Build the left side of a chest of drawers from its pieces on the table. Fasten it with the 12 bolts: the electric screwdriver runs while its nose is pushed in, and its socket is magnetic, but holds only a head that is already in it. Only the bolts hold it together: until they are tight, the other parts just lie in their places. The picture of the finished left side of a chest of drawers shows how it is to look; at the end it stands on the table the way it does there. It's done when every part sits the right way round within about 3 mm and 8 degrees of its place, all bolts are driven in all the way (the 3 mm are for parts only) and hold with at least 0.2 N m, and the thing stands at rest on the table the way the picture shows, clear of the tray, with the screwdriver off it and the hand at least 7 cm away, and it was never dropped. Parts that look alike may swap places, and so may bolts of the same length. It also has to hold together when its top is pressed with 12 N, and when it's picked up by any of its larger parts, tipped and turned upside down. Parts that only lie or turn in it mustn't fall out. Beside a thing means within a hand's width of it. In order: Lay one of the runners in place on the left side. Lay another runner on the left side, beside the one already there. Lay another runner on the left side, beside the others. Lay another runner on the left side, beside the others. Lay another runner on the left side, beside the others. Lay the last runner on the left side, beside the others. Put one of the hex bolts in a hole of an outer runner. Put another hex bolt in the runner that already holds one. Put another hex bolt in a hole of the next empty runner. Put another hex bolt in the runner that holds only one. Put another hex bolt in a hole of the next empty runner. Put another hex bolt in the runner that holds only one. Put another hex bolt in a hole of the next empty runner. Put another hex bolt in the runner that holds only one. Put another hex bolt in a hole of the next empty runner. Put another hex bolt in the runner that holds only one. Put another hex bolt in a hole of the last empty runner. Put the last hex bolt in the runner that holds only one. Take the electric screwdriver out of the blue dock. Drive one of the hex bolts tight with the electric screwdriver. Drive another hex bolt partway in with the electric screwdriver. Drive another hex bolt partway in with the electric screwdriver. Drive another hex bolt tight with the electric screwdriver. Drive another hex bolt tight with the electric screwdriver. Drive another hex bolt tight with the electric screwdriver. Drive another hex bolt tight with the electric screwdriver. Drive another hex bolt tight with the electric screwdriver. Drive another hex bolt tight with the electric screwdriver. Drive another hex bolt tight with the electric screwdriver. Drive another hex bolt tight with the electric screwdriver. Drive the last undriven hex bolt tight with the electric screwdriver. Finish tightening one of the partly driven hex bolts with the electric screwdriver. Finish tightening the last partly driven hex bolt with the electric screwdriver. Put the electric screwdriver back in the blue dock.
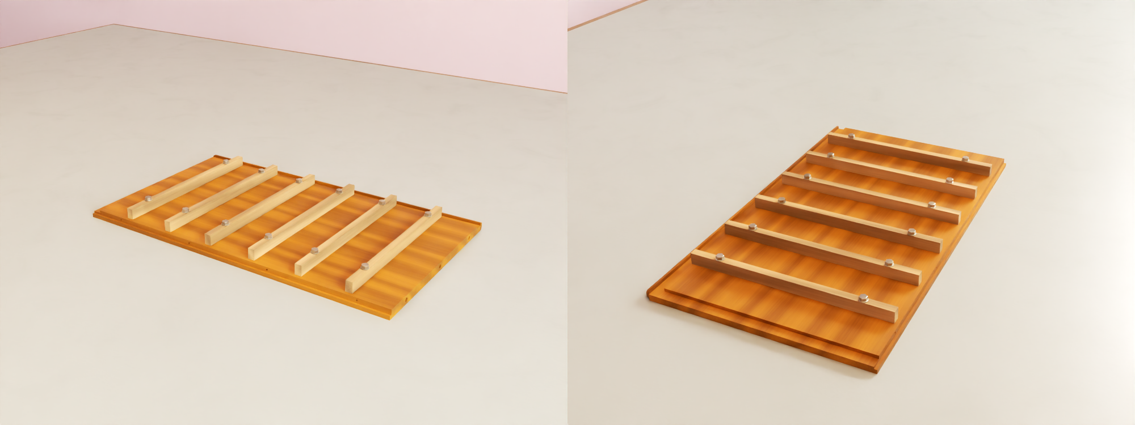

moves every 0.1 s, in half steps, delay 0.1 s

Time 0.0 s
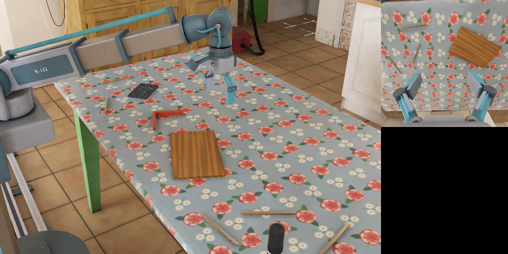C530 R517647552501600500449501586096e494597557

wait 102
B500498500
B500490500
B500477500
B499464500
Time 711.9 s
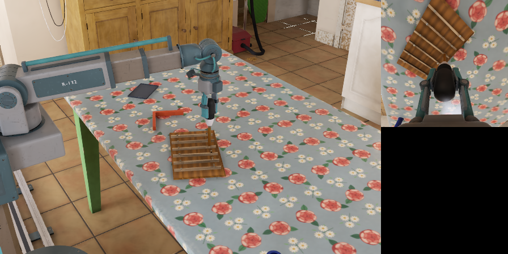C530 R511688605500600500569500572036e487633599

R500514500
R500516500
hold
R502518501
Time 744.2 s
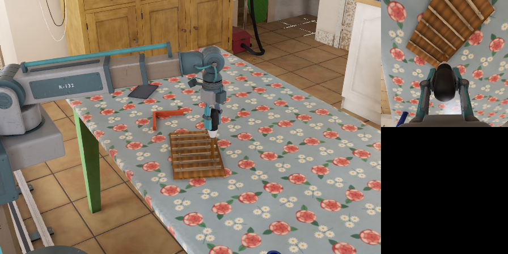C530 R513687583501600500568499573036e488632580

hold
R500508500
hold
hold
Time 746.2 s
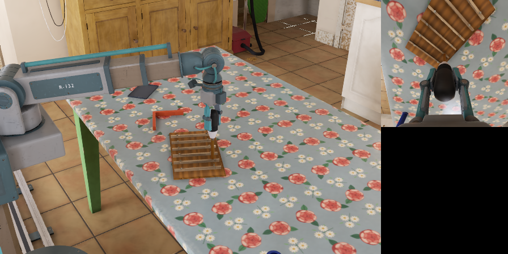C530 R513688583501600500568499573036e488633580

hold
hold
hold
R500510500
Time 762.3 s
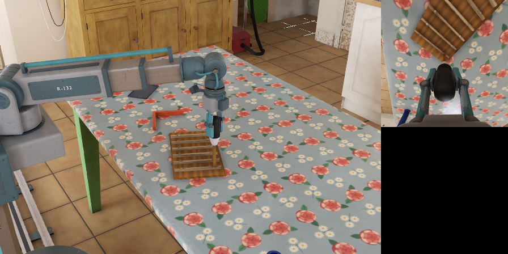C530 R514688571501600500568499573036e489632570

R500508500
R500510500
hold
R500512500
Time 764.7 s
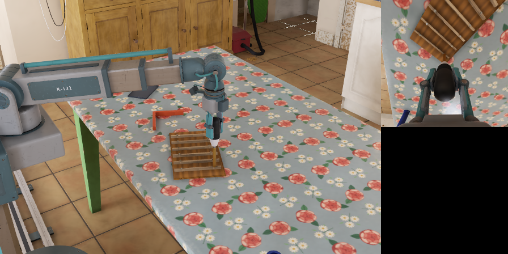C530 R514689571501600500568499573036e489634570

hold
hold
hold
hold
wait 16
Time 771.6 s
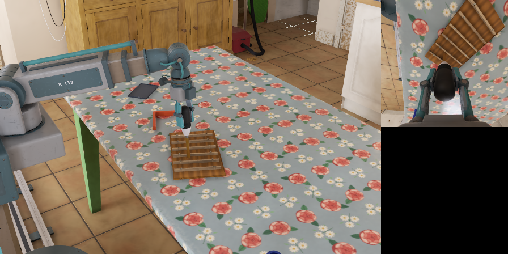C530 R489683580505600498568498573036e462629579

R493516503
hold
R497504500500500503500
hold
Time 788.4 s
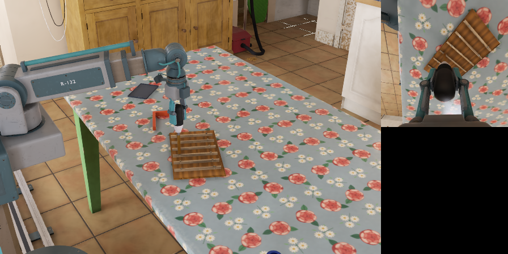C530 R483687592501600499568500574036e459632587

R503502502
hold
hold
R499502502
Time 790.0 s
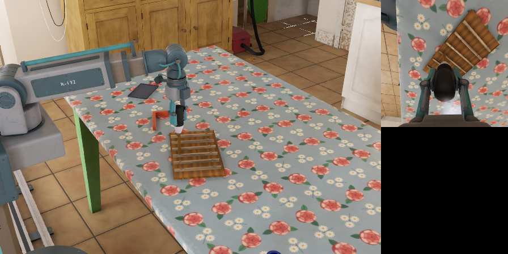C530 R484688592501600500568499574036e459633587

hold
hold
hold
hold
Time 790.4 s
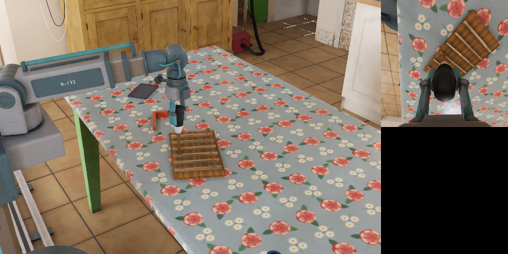C530 R484688592500600500568500574036e459633587

hold
hold
hold
hold
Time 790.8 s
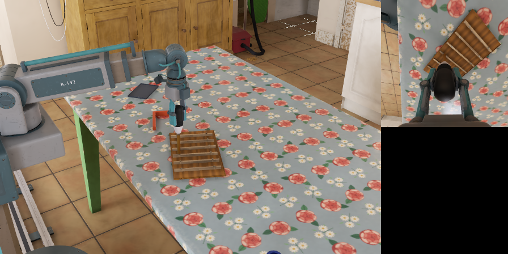C530 R483688592500600500568500574036e459633587

hold
hold
hold
hold
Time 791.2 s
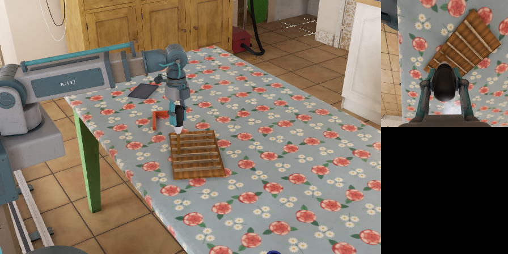C530 R483688592500600499568500574036e459633587

R498504496
R498500499
R500496500
R503496500
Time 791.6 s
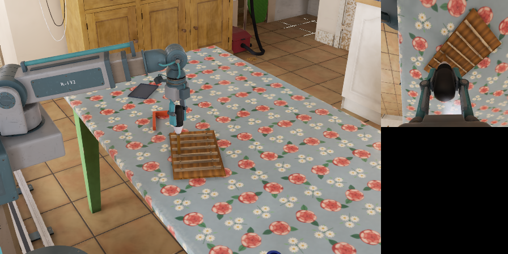C530 R483687592500600499568501574036e459633587

hold
hold
R500504500
R500508500
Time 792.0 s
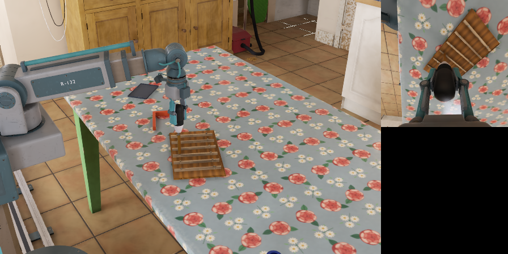C530 R484687592501600499568500574036e459632587

R500512500
R500512500
R500512500
hold
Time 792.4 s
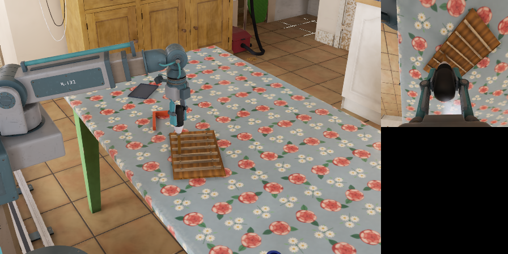C530 R484688592501600499568500574036e459633587

hold
hold
R499504502
hold
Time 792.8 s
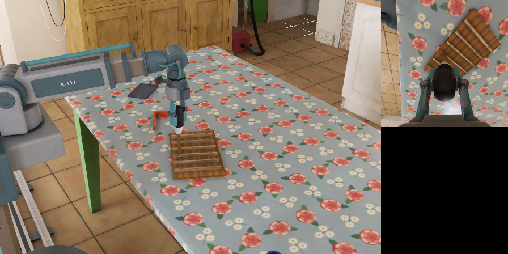C530 R484688592500600499568500574036e459633587

hold
R497504500
R498504499
hold
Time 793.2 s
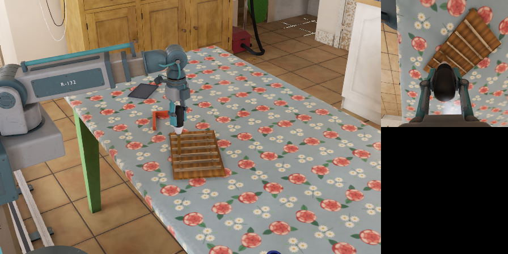C530 R483688592501600499568500574036e459633587

hold
R501504498
hold
hold
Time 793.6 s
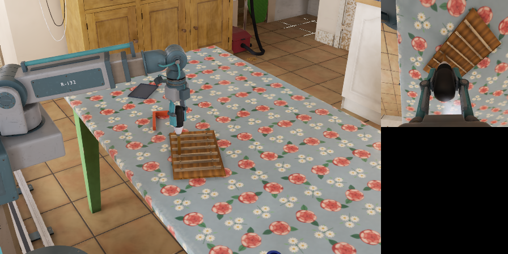C530 R483688592501600499568500574036e459633587

hold
R500504500
R502504501
hold
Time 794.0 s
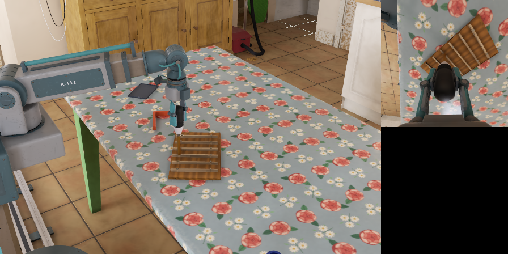C530 R483688592500600499567500574036e459633587

hold
R499504502
hold
R500504500
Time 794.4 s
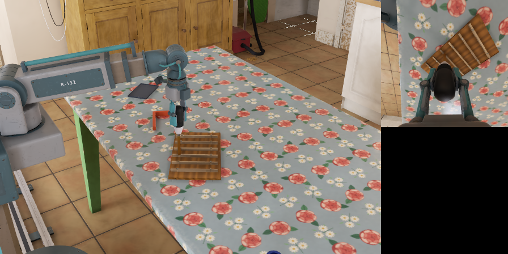C530 R484688592500600499568501574036e459633587

hold
hold
R500504500
hold
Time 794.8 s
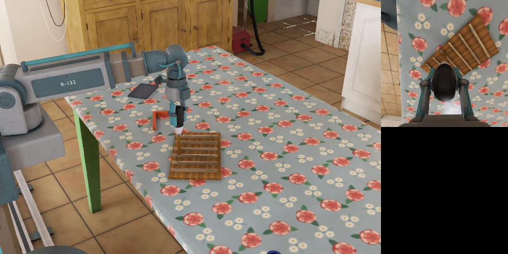C530 R483688592500600499568500574036e459633587

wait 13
R499506502
R499510502
R500512503
R502512501
R502512501
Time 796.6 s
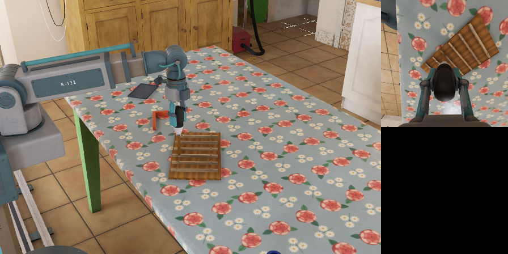C530 R483689592501600499568500574036e459634587

R502514501
R500516500
R500518500
hold
hold
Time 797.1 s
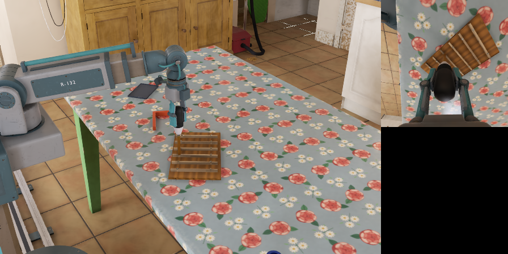C530 R483689592501600499568500574036e459634587

hold
hold
hold
hold
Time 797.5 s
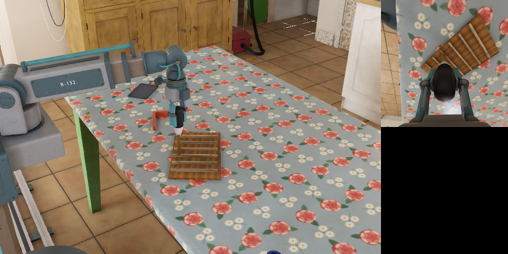C530 R483689592501600499568500574036e459634587

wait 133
R502516501
R502510501
R503504500
R502500497502500501500
R503498492506500502500
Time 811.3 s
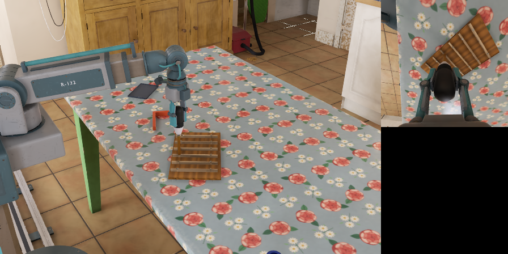C530 R484689592500600499568501574036e459634587

R506500487510500502500
R508502481514500505500
R510504475519500508500
R512506469525500510500
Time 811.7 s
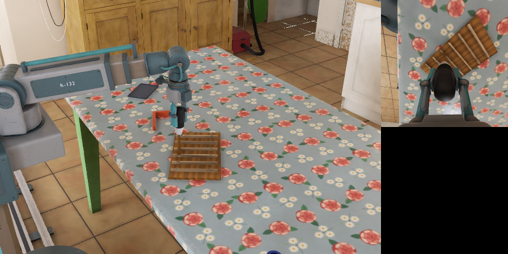C530 R484688589498600505568497574036e461633584

R515508464528500512500
R516508460530500514500
R516510460530500514500
R515512462530500514500
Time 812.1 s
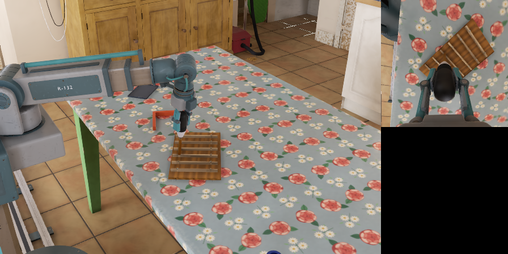C530 R487689584491597522568490572036e466635572

R514512466526500511500
R512508472522500511500
R509502480515498506500
R507492483509500504500
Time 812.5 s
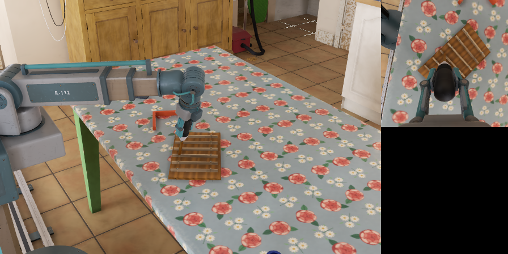C530 R489690578485592537569483570036e473639560

R509472477
R515458462500500500500
R527450438497500498500
R535450419492500497500
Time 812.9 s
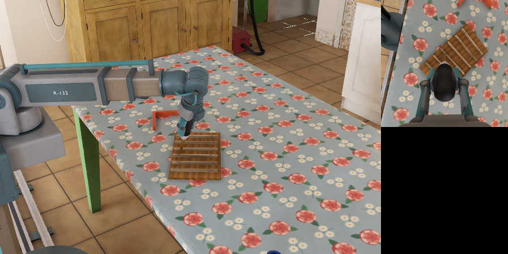C530 R491686573484591539569482570036e475637555

R542452405492500497500
R544458396491500496500
R544462392491500496500
R546466390491500496500
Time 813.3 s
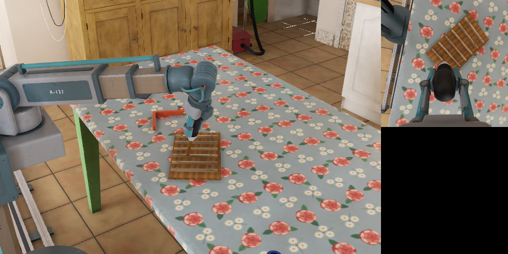C530 R498678558486593534569484571036e481629544

R546468390490500498500
R546468390488500496500
R546466390489500495500
R544468392491500496500
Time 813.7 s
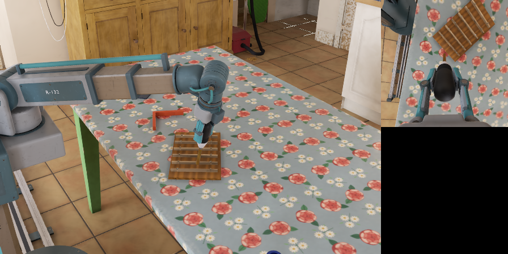C530 R505673539488595529569487572036e488623531

R544468392491500496500
R543468393491500496500
R545466395489500495500
R545468395489500495500
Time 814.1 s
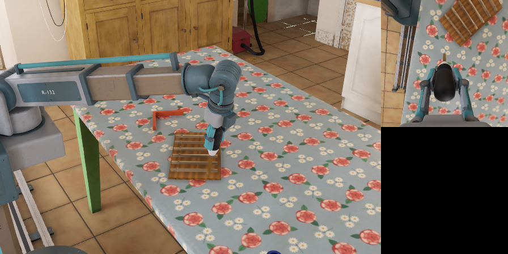C530 R513668521490597524568489572036e495618517

R548468394488500496500
R549470392490500498500
R547470391491500496500
R547470391491500496500
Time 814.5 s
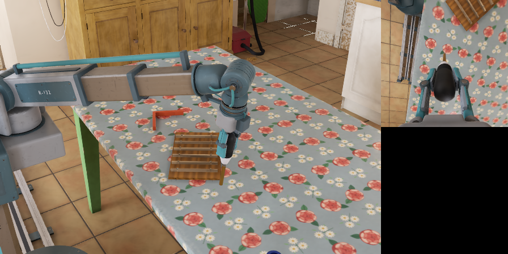C530 R520663504492598518568492573036e502612505

R546470390489500495500
R546472390489500495500
R544472389491500496500
R543470391491500496500
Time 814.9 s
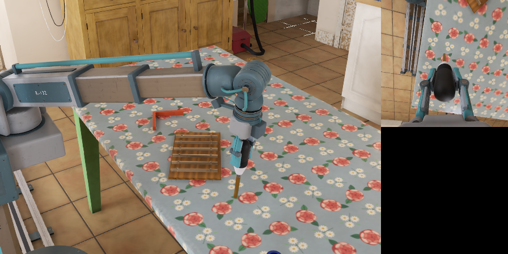C530 R528658485495599513568494573036e509607491

R544468389491500496500
R545470395489500495500
R543474398488500496500
R541480404491500496500
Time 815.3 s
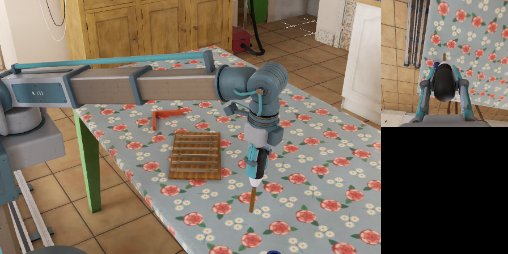C530 R535653467497600507568497574036e515602476

R536486410491500496500
R533494418492500497500
R528504429492500497500
R526514442
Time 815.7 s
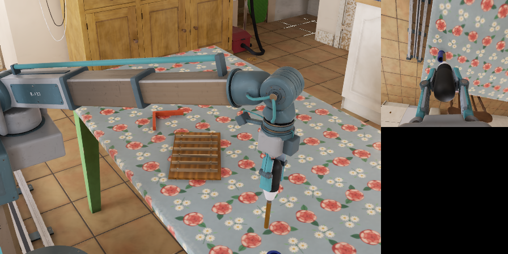C530 R541652452499600502568499574036e521600465

R518524457
R511530471497500498500
R504532483
R499526494498500499500
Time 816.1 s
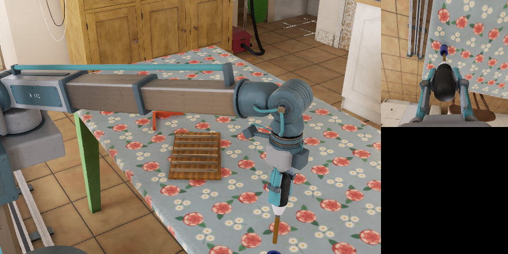C530 R544656445500600500568500574036e524603458

hold
hold
R500500500
hold
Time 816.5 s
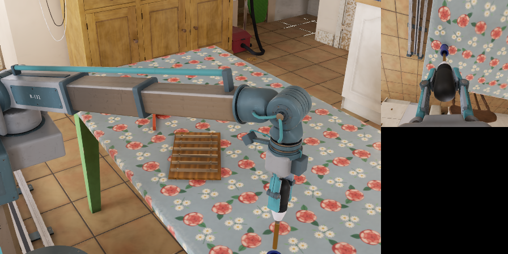C530 R544659445500600500568500574036e524606458

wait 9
R500506500
R499518502
R500538503
R500554503
R499568502
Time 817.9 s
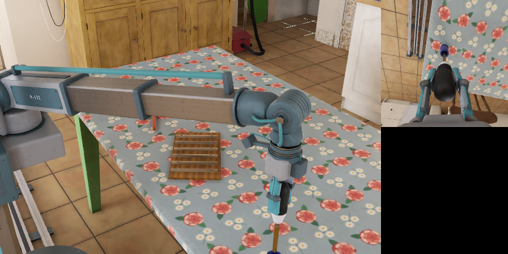C530 R544662445500600500568500574036e524609458

R500576500
R500578500
R501574498
R500566500
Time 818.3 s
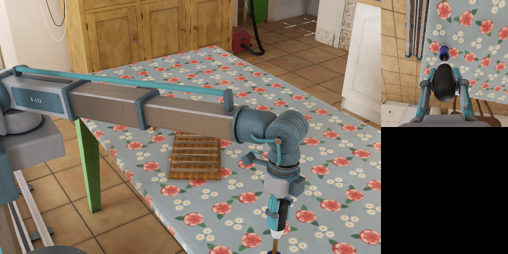C530 R544674445500600500568500574036e524620458

R500558500
R500550500
R502544501
R502536501
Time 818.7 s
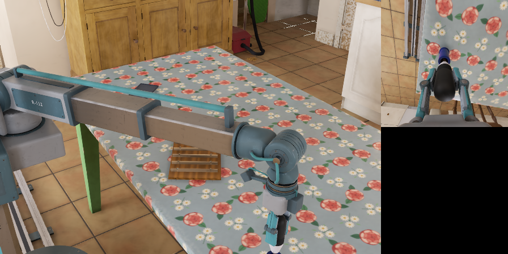C530 R545685445500600500568500574036e524629458

R502528501
R500518500
hold
hold
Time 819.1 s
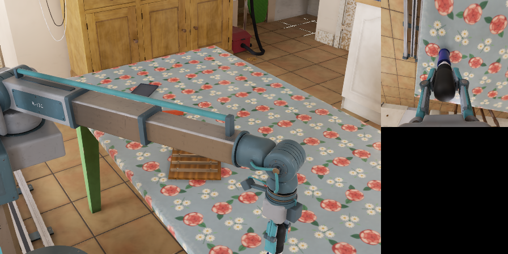C530 R545690445500600500568500574036e524634458

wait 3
R502500501500500500524
R502502501
hold
hold
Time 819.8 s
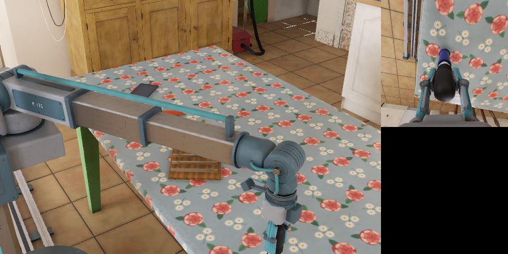C530 R545691445500600499568501574037e524634458

hold
hold
hold
R500492500
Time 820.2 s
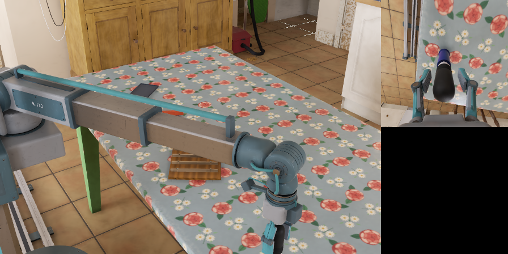C530 R545691445500600500568500574060e524635459

R499482502
R499466502
R499452502
R500438500
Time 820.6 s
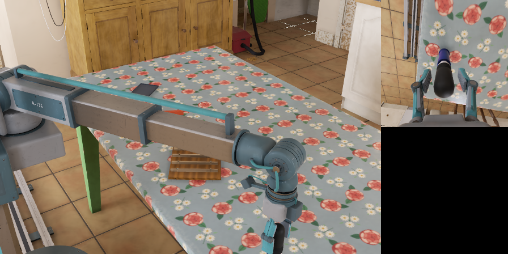C530 R545688445500600500568500574060e524632459

R500428500
R501422498
R500426497
R500432497
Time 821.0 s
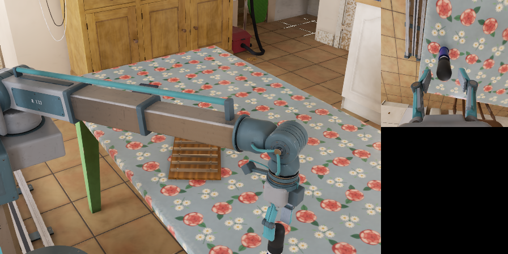C530 R545677445500600499568500574060e524623459

R498444499
R500460500
hold
hold
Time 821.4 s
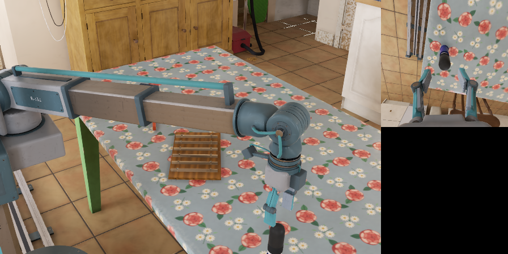C530 R544667445500600500568500574060e524614458

R500498500
hold
hold
hold
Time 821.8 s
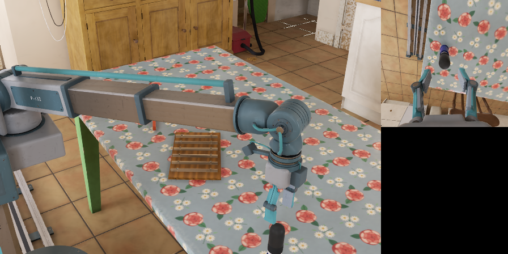C530 R545666445500600500568500574060e524613458

hold
hold
hold
hold
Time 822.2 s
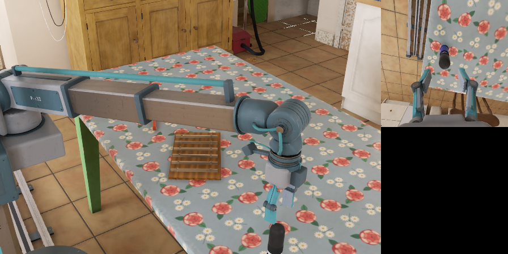C530 R545666445500600500568500574060e524613458

done
